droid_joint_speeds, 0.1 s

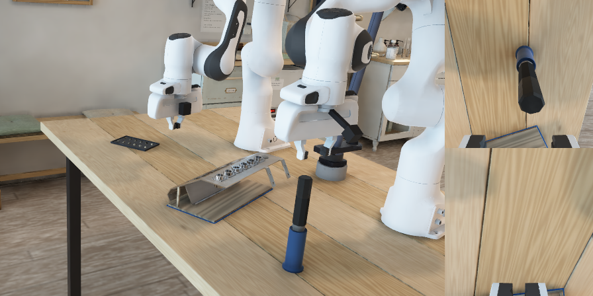R joints -19 -3 33 156 4 27 -93, 454 -267 141, 0 1 -100, -98 -22 0, 9. L joints -58 -25 53 144 24 54 -113, 491 392 272, 0 0 -100, 100 0 0, 50. Camera 1229 1119 595, -54 -78 -31, -83 55 8

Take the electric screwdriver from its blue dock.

[-0.28, -0.01, -0.31, 0.03, 0.06, -0.02, 0.49, 0.88, 0.00, 0.00, 0.00, 0.00, 0.00, 0.00, 0.00, 0.37]
